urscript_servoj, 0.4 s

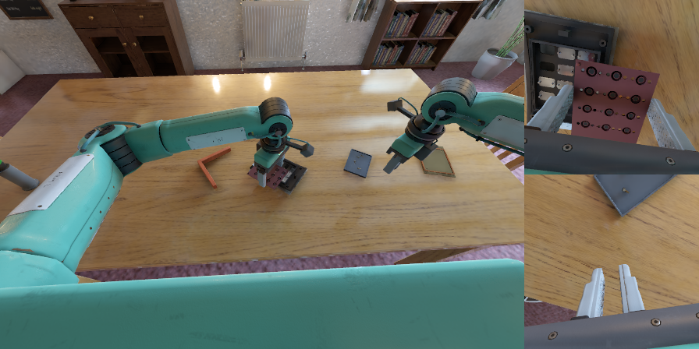R joints 93 77 -96 123 -91 87 13, 455 -388 133, 0 0 -100, 53 -85 0, 18. L joints 73 12 -82 100 -106 98 138, 495 -53 75, 0 1 -100, -79 62 0, 86. Torso joints 558. Base. Head -3 54. Camera 127 -6 579, 58 -3 -81, -5 -100 0
servoj([1.6253, 1.3479, -1.6743, 2.1381, -1.5841, 1.5182, 0.2342]) # right
rq_move(214) # right
servoj([1.2689, 0.2061, -1.4247, 1.7525, -1.8537, 1.7076, 2.4115]) # left
rq_move(56) # left
set_torso([0.558])
set_base([0.000, 0.000, 0.0000])
set_head([-0.0537, 0.9442])

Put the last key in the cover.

servoj([1.2785, 0.1241, -1.4455, 1.5891, -1.8996, 1.6619, 2.3275]) # left
rq_move(68) # left
